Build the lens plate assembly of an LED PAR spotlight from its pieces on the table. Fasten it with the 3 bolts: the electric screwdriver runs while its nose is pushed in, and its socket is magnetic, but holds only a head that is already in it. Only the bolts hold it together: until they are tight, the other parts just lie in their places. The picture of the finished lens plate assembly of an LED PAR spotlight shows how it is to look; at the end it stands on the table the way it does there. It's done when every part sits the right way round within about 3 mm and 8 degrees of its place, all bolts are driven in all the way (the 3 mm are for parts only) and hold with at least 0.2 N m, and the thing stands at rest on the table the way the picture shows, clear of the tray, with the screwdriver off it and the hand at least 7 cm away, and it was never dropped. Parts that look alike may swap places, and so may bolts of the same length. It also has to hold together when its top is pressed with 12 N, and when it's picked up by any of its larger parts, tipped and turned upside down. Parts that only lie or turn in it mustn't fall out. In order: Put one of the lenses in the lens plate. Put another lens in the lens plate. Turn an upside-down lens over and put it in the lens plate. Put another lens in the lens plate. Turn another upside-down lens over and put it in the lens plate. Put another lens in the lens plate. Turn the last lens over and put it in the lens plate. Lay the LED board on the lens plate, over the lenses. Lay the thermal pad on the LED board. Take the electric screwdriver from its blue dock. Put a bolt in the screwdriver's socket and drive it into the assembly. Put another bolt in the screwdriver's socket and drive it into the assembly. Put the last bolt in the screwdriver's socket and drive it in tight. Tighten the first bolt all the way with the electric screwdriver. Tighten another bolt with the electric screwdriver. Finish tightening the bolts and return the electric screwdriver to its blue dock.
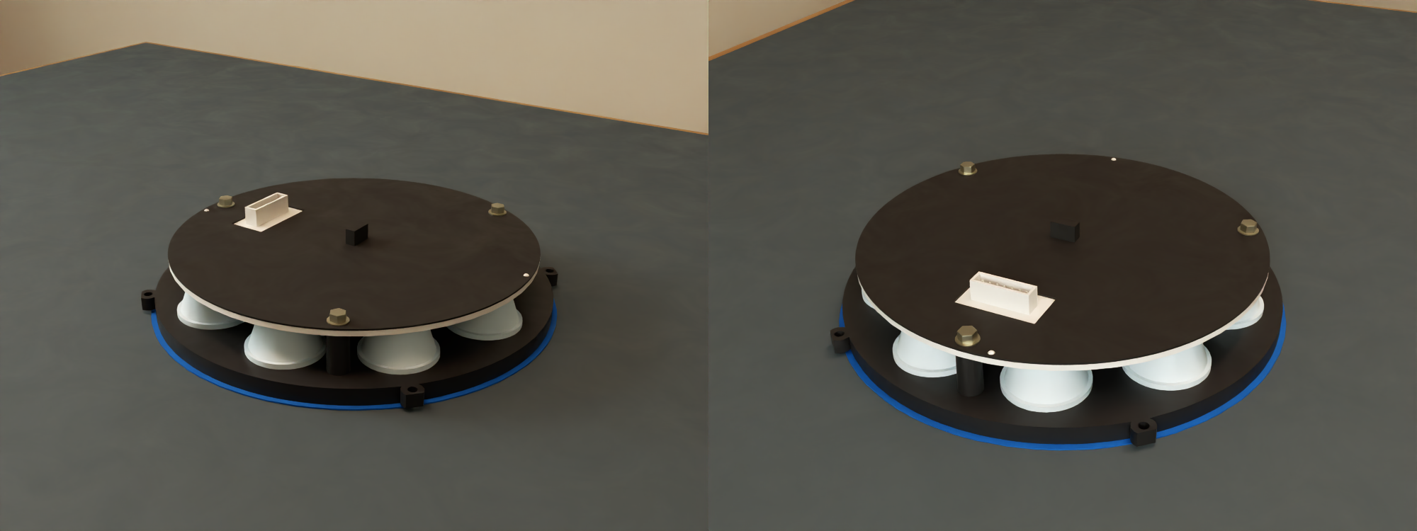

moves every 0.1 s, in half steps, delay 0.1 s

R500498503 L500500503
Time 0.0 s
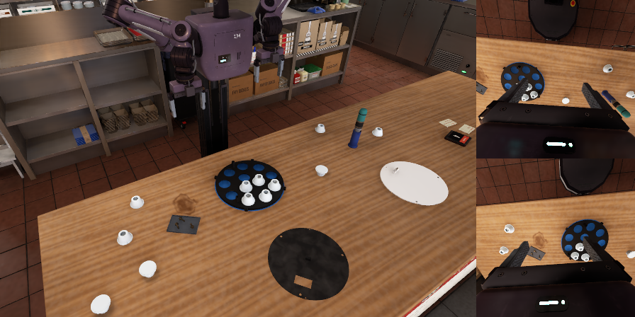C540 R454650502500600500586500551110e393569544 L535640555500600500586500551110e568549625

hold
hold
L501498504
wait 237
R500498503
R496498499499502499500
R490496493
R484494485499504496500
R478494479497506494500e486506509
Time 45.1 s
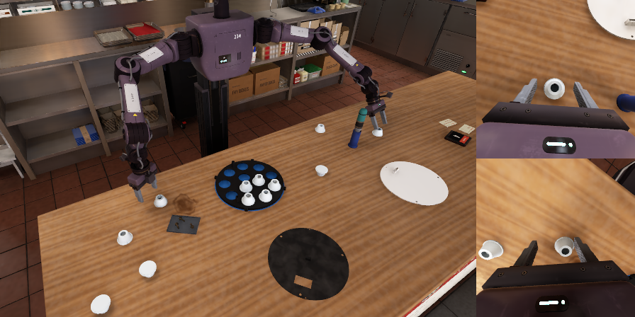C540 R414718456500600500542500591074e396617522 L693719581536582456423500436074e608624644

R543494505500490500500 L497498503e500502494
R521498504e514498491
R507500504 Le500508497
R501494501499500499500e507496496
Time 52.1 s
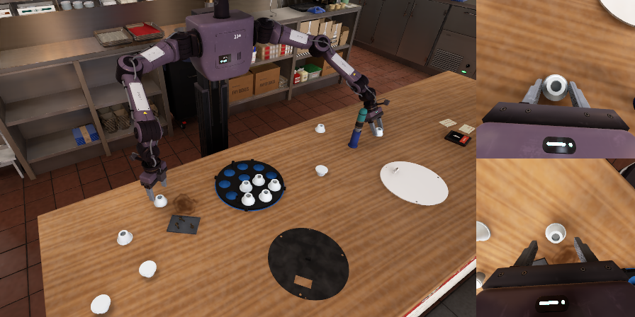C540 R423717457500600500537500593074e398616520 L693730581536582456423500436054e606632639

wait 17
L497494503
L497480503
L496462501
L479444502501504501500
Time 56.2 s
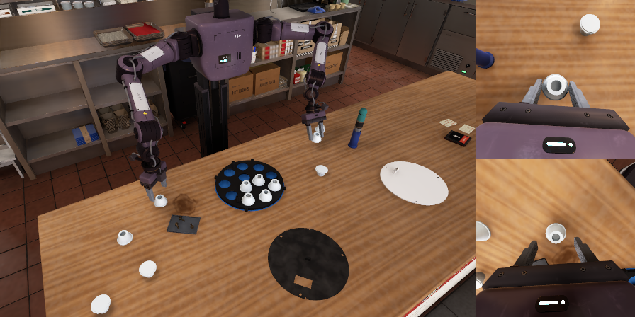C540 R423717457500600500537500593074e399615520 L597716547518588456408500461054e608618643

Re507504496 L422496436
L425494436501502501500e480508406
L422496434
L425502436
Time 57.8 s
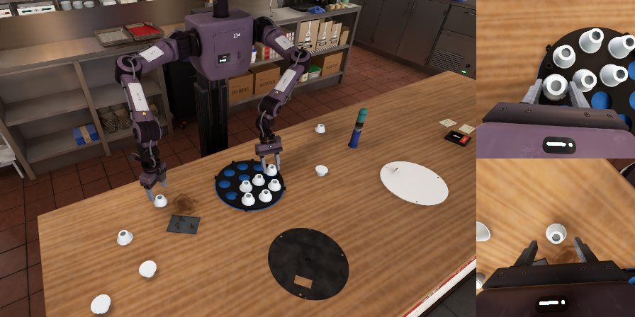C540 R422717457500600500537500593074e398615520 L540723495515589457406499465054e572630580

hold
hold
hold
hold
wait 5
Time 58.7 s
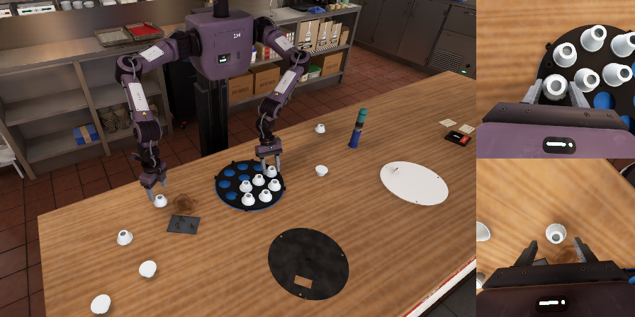C540 R422717457500600500537500593074e398615520 L540724495515589456406499465054e572631580

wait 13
L501502504499500499500
L503508506
L503510506
L503508503
L503504500
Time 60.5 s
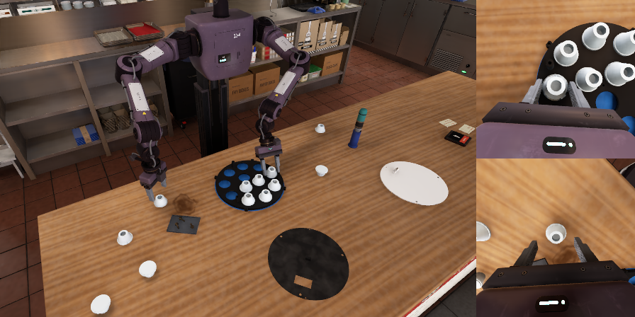C540 R422717457500600500537500593074e398615520 L540726495516588456406500465054e572632580

L501500499
L503500497497500497500
L503502500490500496500
L503500500486500495500
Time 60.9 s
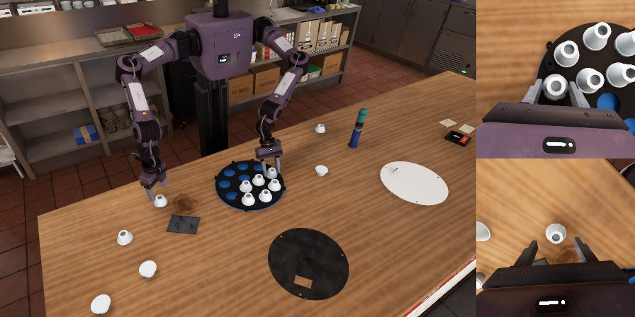C540 R422717457500600500537500593074e398615520 L540727495517588456406500465054e571632580

L503502503483500495500
L501502504486500495500
hold
hold
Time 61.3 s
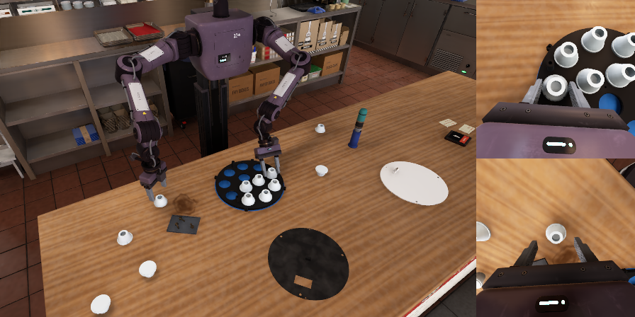C540 R422717457500600500537500593074e399615520 L541727495520582446406500465054e574633582

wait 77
L501502504500500500515
L501502504500500500509
hold
hold
hold
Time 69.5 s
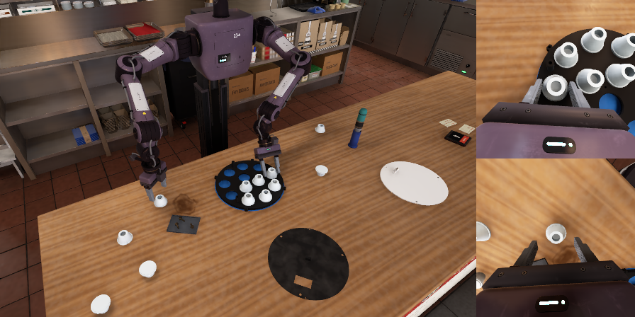C540 R422717457500600500537500593074e399615520 L541727495520581445406500465058e574633582

hold
L499500501
R500504503 L499486501
R501508504 L500468503
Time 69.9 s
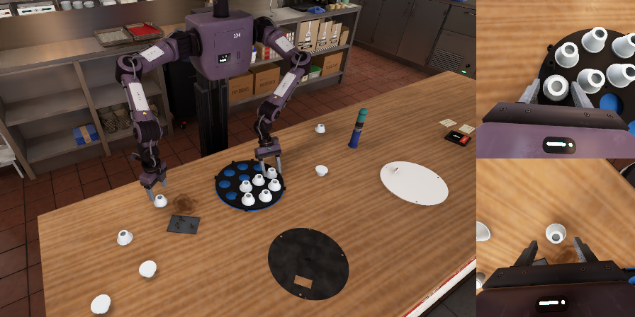C540 R423717457500600500537500593074e399615520 L541727495520582446406500465063e574633582

R503510506500498500500 L506444503
R503508506 L518432504501498501500e518462501
R501504504 L553452509507498504500
L582478513511496505500
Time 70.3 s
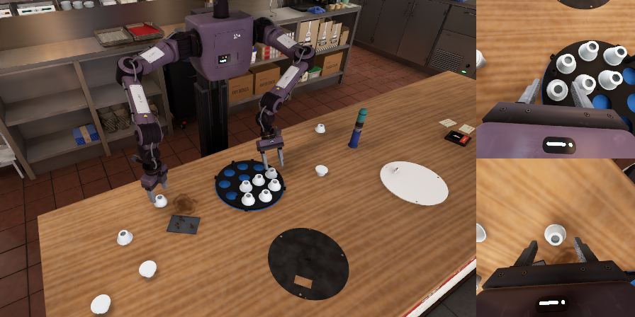C540 R423720457500600501536499593074e399616520 L544715495520582447406500465063e577627583

L599490515513496504500
L599496515513496504500
L598494514511496505500
L595494514511496505500
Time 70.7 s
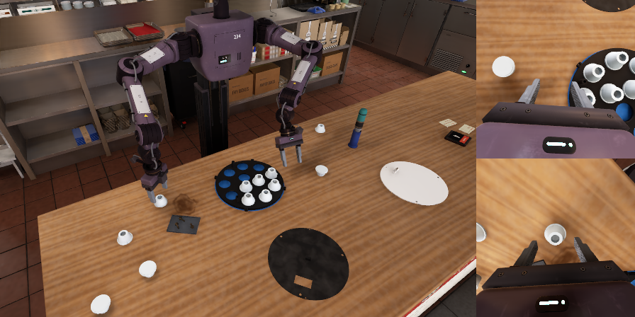C540 R423720457500600500536499593074e399617520 L565713497518588455408500462063e586623589

L595494514511496505500
L595496514511496505500
L591494512511498505500
L578494511510498504500
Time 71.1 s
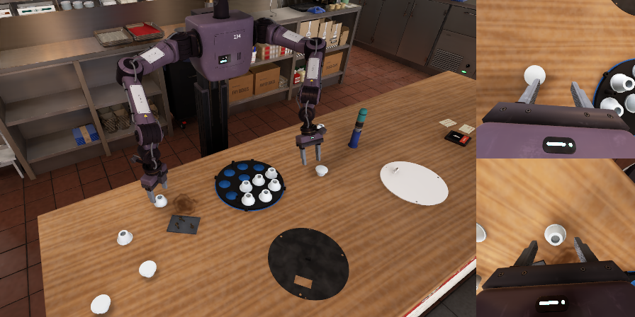C540 R423720457500600501536499593074e399617520 L586713500515592464409499460063e590621593

L558494509507498501500
L537496508504498501500
L517498505
hold
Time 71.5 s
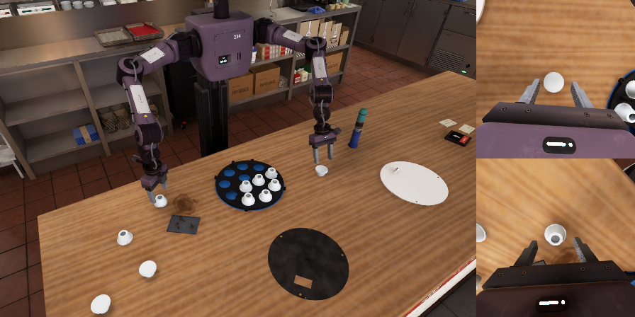C540 R423720457500600501536499593074e399617520 L597712501514594469409500458063e590620593

hold
hold
hold
hold
hold
hold
hold
hold
hold
L501498504
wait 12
R500500503
R500512503
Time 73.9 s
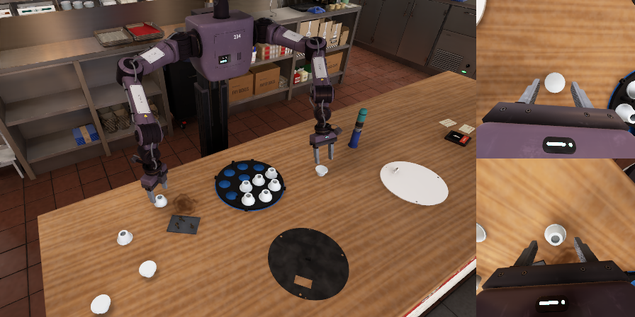C540 R423720457500600501536499593074e399617520 L598712501514594469409500458063e590620593

R500524503
R499534504
R501536504
R501528504
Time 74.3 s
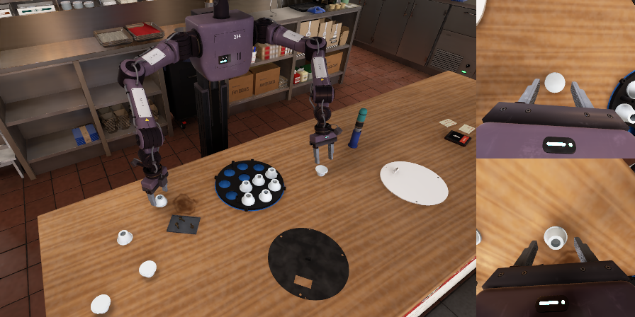C540 R423725457500600501536499593074e401619519 L598712501514594469409500458063e590620593

R500518503
R500512503
R501506501
R500502503
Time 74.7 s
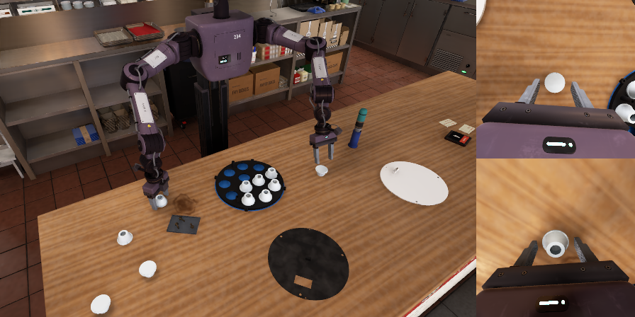C540 R423731457500600501536499593074e402622518 L598712501514594469409500458063e590620593

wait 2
R501496504500500500472
hold
R500498503
hold
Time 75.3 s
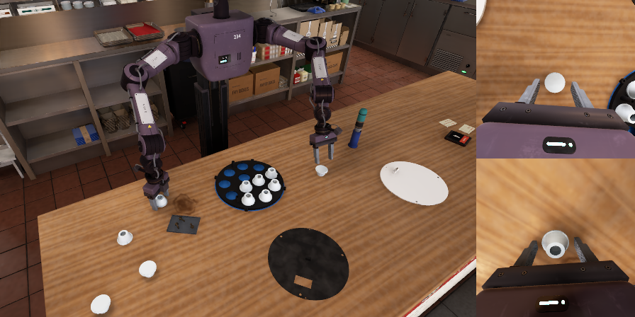C540 R423731457500600501536499593074e403622518 L598712501514594469409500458063e590620593

hold
hold
hold
hold
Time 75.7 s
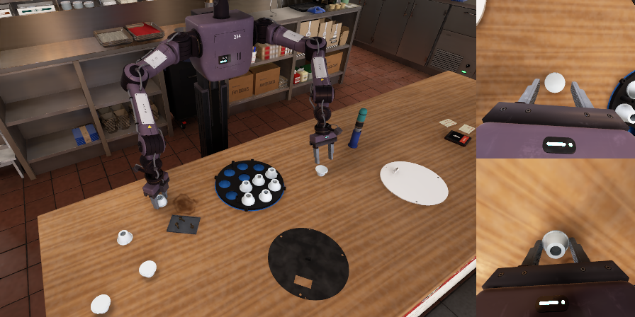C540 R423731457500600501536499593054e403622518 L598712501514594469409500458063e590620593

hold
R500496503500500500490
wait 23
R501494504
R501480504
R504462504
R520444511499496499500
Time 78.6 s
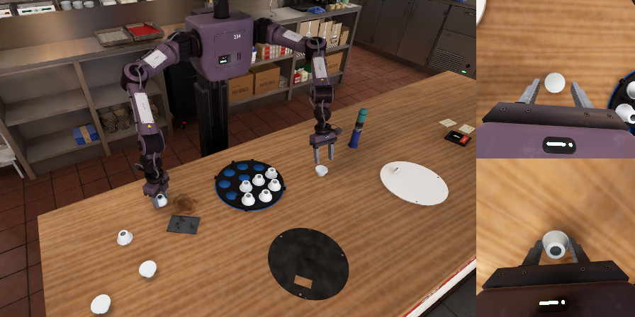C540 R423730457500600501536499593054e402621518 L598712501514594469409500458063e590620593

R543434519500490497500
R570452528500484497500e504478496
R588480538501478496500 Le491498489
R600492541500476494500
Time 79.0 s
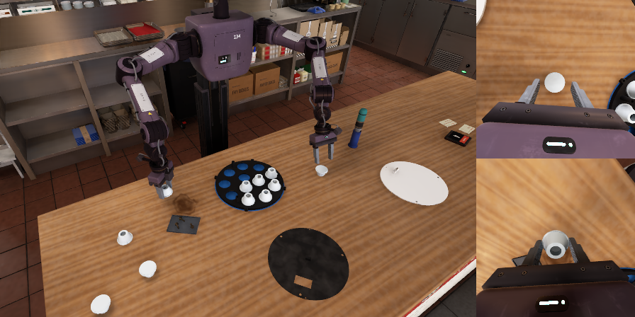C540 R432718460502600500529499596054e399616520 L598712501514594469409500458063e591621594

R601494539500476494500
R600494543500476494500
R600492541498476493500
R600494541500476494500
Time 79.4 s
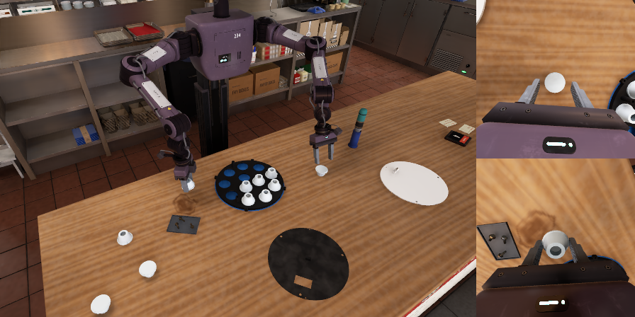C540 R454717469506600501511498599054e404615517 L598712501514594469409500458063e590620593

R600494541501476493500
R600494541501476493500
R596496539500478494500
R577514533499482496500
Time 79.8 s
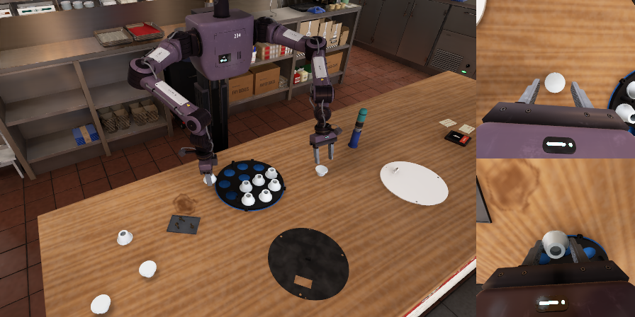C540 R476716477510599503492498600054e413616513 L598712501514594469409500458063e590620593

R553532523499488496500
R526538514500494497500
R507532504e523512497
R499518501
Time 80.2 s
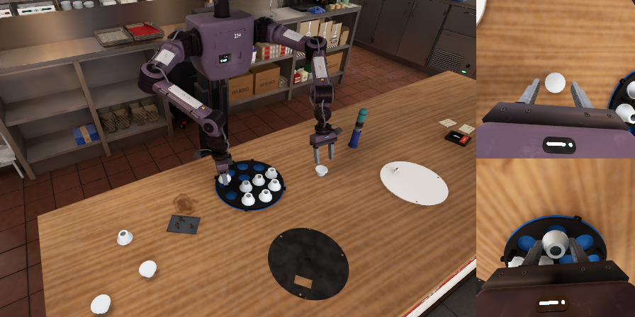C540 R489722482512599504483499598054e421619511 L598712501514594469409500458063e590620593

hold
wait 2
R500498503
hold
hold
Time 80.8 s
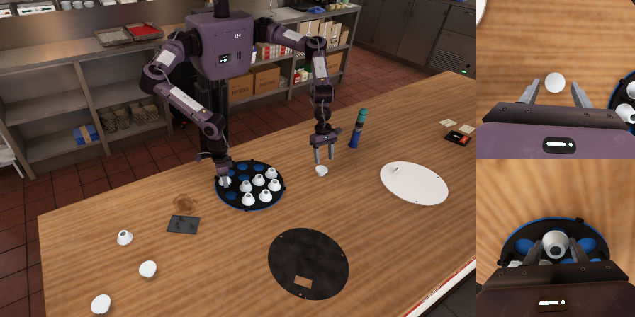C540 R489725482513599504483499598054e422620511 L598712501514594469409500458063e590620593

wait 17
R499506504
R499512504
R497512503
R497508503
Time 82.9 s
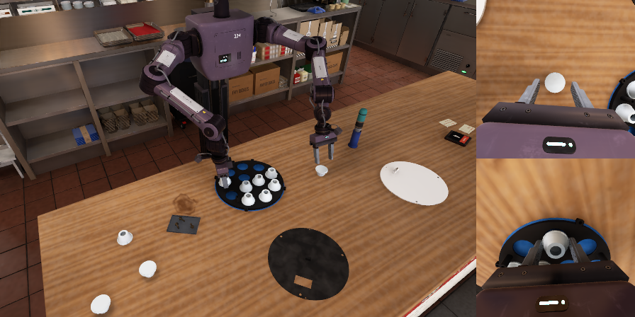C540 R488727482513599504483499598054e422621511 L598712501514594469409500458063e590620593

R496502501
R493500502499500501500
R493502502497500509500
R496502501497500514500
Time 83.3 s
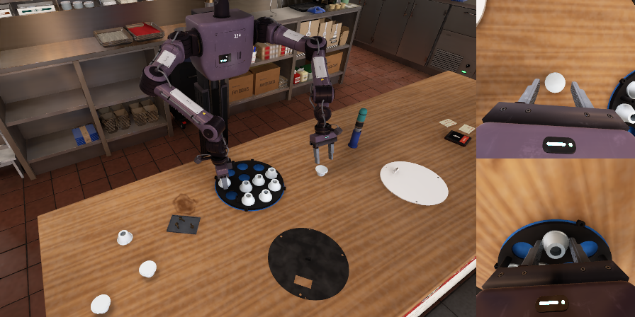C540 R488728482512599503482499598054e422621511 L598712501514594469409500458063e590620593

R497504503497500517500
R497504503496500516500
R497502503499500510500
hold
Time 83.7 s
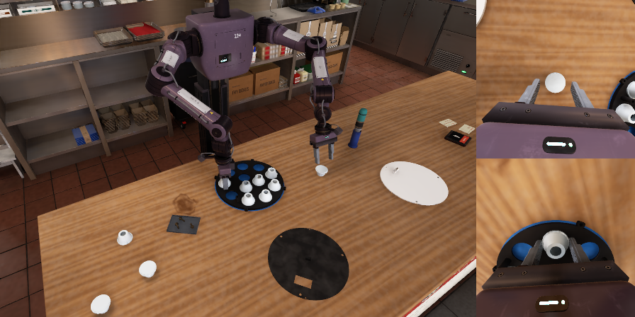C540 R488728482501600500483500598054e429621510 L598712501514594469409500458063e590620593

hold
hold
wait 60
R497502503501500501514
R497502503501500501509
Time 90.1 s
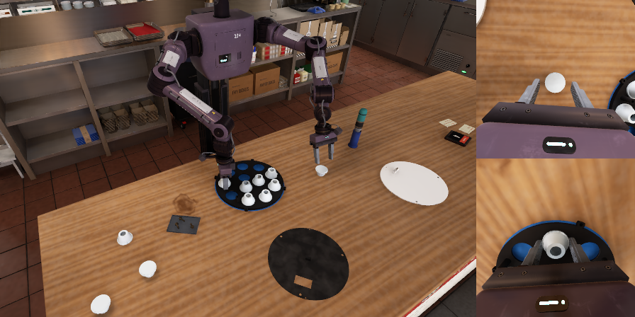C540 R488728482500600501483499598054e430621510 L598712501514594469409500458063e590620593

hold
hold
hold
hold
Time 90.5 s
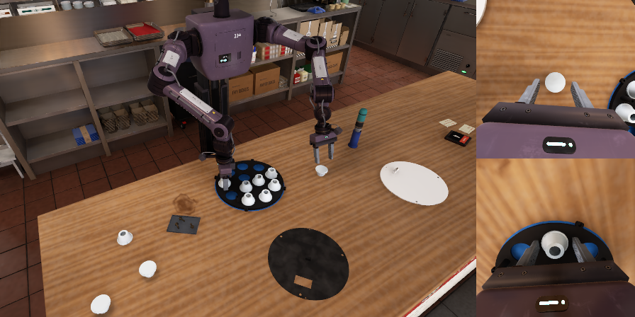C540 R488728482500600501483499598064e430621510 L598712501514594469409500458063e590620593

R499496501500500500500 L499506501500500500506
R497482503 L499516501
R500462503 L499522501500500500511
R500446503 L497522503
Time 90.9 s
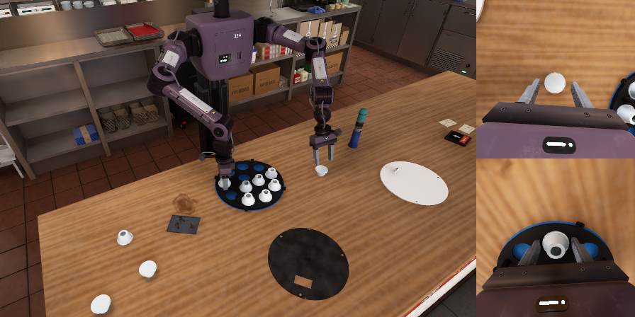C540 R487727482499600501483499598063e429620510 L598714501514594469409500458068e590621593

R500448503 L499518504
R500460503
R501476504
R500488503
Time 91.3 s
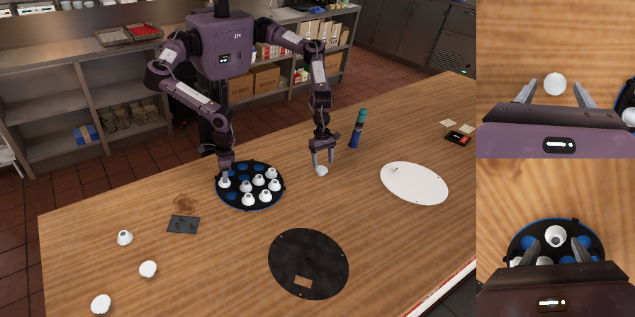C540 R487717482500600501483499598063e427616510 L598718501514594469409500458074e589623592

hold
hold
hold
L499498504
hold
